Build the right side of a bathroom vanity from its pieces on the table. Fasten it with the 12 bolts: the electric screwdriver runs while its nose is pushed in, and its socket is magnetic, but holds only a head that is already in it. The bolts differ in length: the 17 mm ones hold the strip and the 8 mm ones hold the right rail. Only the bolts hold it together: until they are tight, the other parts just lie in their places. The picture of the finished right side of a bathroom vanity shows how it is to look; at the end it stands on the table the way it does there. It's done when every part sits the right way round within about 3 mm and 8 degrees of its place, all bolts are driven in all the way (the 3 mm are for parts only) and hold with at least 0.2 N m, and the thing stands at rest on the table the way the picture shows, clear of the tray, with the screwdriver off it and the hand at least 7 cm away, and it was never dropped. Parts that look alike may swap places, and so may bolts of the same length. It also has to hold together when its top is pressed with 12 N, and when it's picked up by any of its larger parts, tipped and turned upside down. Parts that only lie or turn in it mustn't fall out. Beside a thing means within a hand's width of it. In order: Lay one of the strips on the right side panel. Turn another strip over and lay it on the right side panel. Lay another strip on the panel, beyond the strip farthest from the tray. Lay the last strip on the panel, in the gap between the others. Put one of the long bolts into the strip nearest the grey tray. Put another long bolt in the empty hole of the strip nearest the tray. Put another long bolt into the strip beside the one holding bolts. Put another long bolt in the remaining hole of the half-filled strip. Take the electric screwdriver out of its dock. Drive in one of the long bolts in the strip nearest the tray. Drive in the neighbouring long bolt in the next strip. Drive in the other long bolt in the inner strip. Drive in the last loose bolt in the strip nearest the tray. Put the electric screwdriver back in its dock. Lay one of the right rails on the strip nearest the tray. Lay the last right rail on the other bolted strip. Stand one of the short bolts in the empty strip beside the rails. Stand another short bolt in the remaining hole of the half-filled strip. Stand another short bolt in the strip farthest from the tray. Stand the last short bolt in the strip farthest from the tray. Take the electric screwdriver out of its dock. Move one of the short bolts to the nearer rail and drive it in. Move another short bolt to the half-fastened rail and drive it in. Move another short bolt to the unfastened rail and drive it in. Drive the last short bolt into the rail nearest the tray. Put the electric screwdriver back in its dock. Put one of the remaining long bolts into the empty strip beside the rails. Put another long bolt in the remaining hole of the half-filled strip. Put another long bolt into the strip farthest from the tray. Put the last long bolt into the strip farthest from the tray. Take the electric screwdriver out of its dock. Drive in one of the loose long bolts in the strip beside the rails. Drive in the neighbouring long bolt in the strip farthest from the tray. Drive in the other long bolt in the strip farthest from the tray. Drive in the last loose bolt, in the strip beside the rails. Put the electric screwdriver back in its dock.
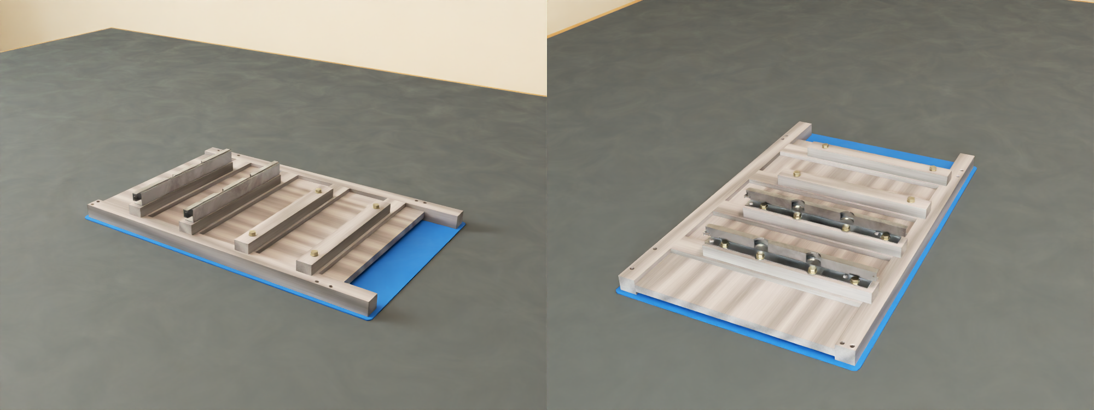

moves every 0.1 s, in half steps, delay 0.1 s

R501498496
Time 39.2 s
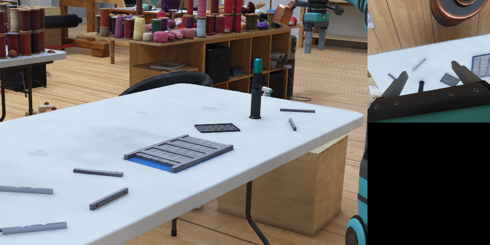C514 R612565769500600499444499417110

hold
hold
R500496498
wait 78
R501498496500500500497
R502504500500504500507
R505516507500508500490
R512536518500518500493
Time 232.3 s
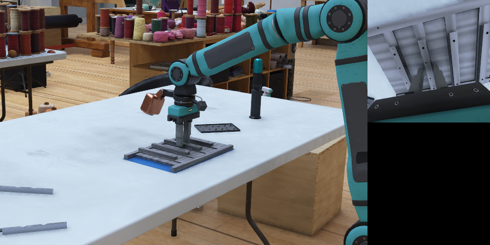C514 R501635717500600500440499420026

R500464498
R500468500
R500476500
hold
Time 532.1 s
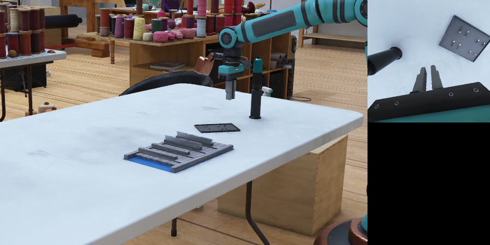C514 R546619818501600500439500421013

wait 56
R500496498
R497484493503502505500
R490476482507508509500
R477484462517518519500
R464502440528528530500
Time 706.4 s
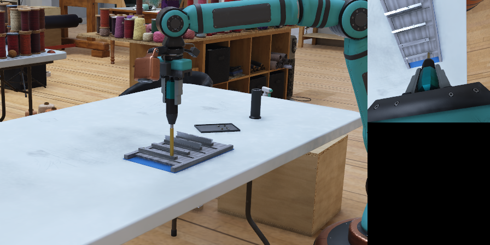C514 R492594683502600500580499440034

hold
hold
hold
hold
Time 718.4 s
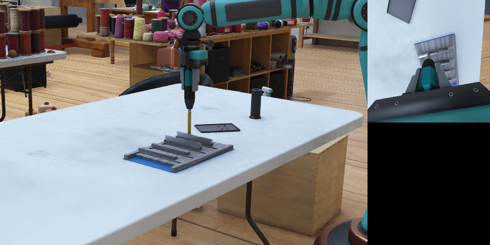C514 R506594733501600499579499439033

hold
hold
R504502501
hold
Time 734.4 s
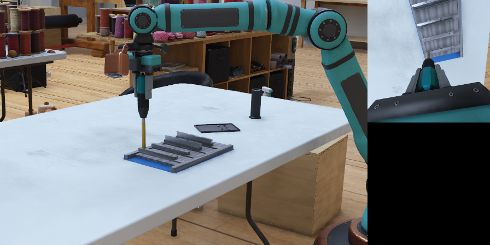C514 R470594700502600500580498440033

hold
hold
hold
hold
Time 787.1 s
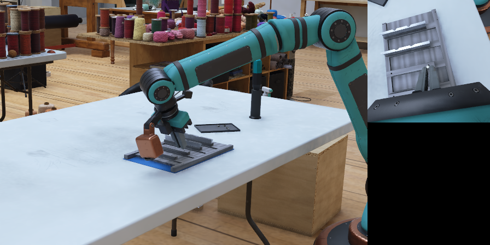C514 R501630694532586540579498439006

R507504505
R504502503
R502502502
hold
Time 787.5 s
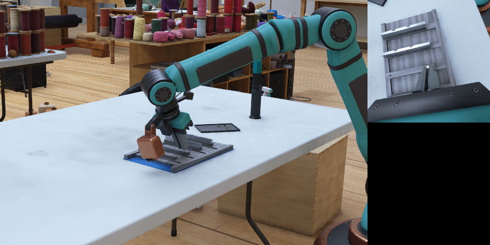C514 R502631695532586540579498439006

R502502500
hold
R502502500
R502502500
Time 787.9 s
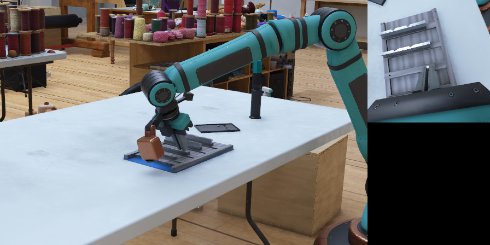C514 R501632695532586540579498439006

R502504500
R504504501
R504504501
hold
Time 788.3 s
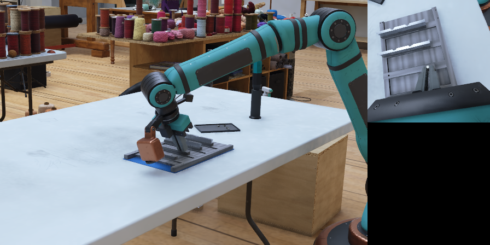C514 R501633695532586540579498439006

R502500500
hold
hold
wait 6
R502496500500500500514
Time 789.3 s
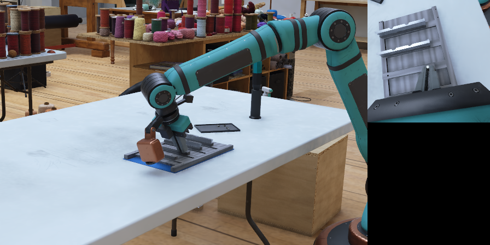C514 R501634695532586540579498439006

R502496500500500500504
hold
hold
hold
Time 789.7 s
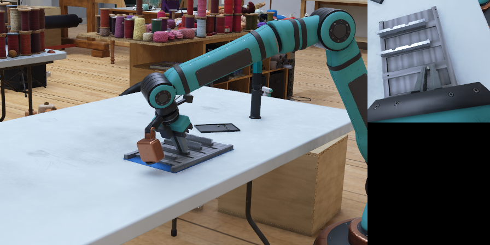C514 R501634695532586540579498439010

hold
hold
R502488500
R502480500500500500504
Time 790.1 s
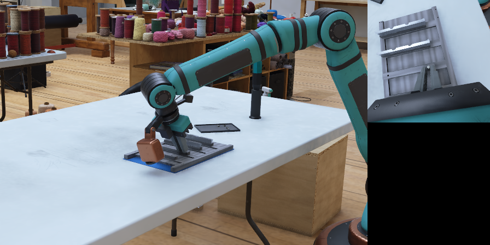C514 R501634695532586540579498439010

R502472500
R502468500500500500503
R502470500
R502476500
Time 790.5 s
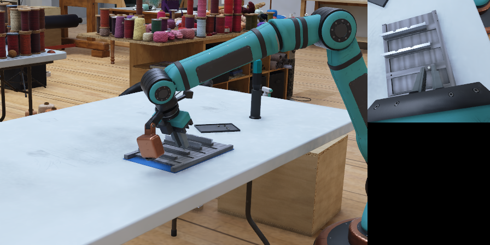C514 R501630695532586540579498439015

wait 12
R502496500
hold
hold
hold
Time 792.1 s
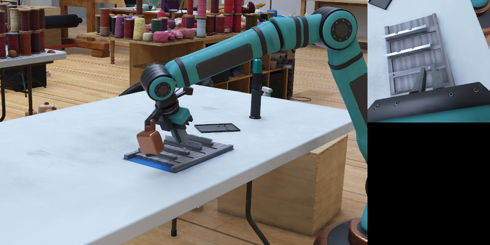C514 R501628695532586540579498439015

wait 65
R502494502500500502500
R505482507497498504500
R508470515495496505500
R518472541486488510500
R527484567475480517500
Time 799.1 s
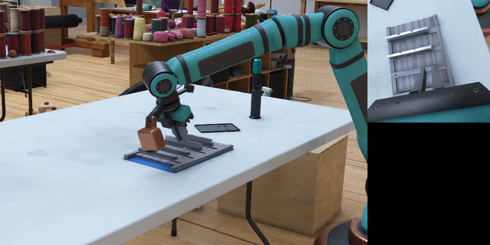C514 R502625696530587539580499440015

R537498592464472523500
R545506606458468526500
R548508612454466528500
R552508615452466525500
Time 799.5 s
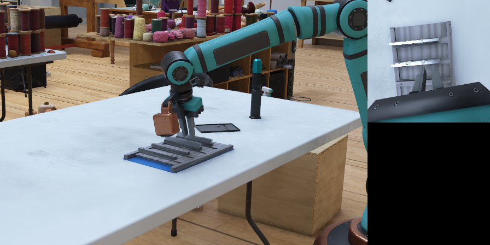C514 R507626710516596524588497453015

R552508617450464523500
R553506619448464521500
R553504619449464519500
R556502617447466516503
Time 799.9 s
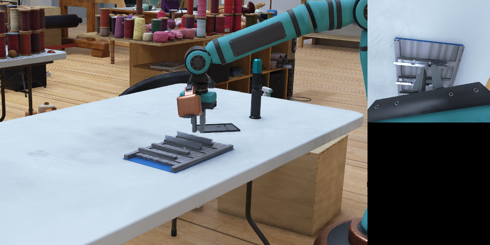C514 R514627728503600498596497472015

R558502618448466513500
R560502616446464510496
R560504616446464508500
R560504616445464504500
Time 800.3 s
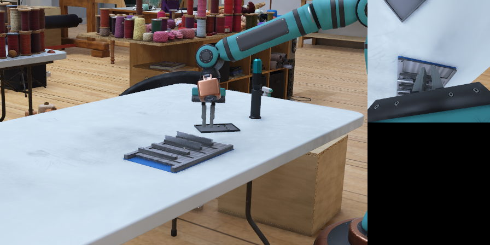C514 R523628746499595469600498491014

R561502618445464500500
R563500618446464498500
R565502619446464494500
R566502617447464492500
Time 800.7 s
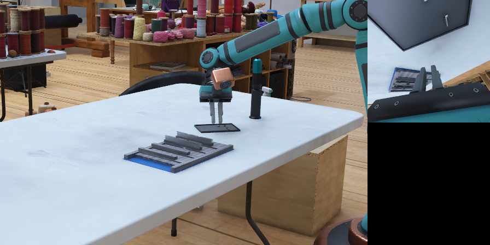C514 R532629764507582443599499511014

R561512606453468489500
R551522590461472490500
R536532560473480492500
R521534533
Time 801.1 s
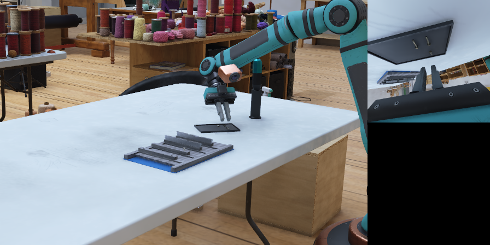C514 R541631781520564426596501527014

R510526512495494495500
R506514503
hold
hold
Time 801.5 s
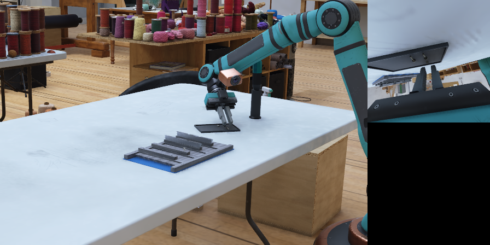C514 R542635784524560424595500530014

hold
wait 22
R502502500
R502506500
R502508498
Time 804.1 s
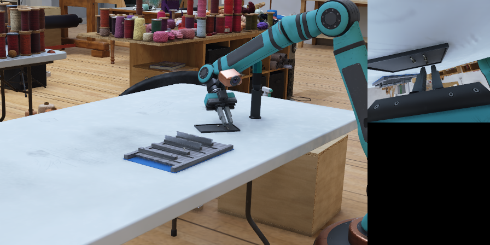C514 R542635784525561424595499531014

R502510498
R502508498
R502506498
hold
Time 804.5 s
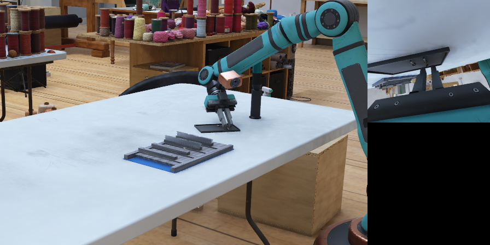C514 R542637784525561424595499530014

R500500498
hold
R500498498500500500487
hold
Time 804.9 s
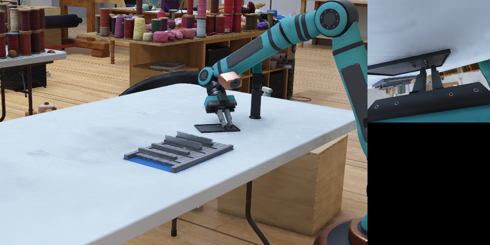C514 R542637784525561424595499531014

hold
R502498500
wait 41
R500494498
R499478496
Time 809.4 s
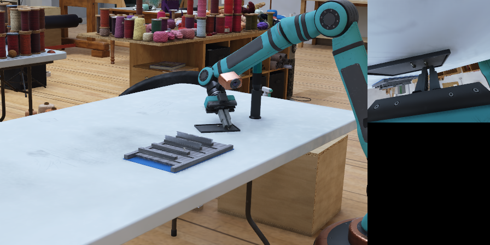C514 R542637784525561424595499530006

R492462489504502501500
R476452472516508504500
R455452449527514506500
R434462426539520510500
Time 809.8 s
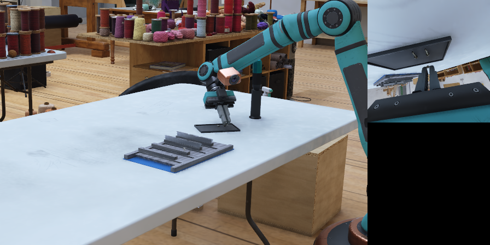C514 R540632781523564426596499529006

R421470407547526511500
R412478400551528510500
R408482398553530510500
R408482398555530508500
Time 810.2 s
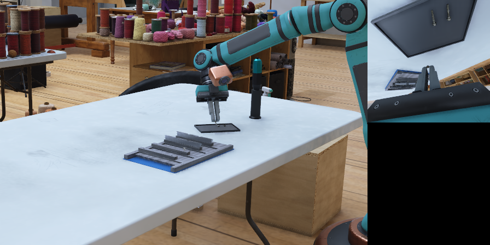C514 R528628768512581443599497516006

R408482398556530506500
R410478398556530502500
R410480400557530500500
R410478400555530498500
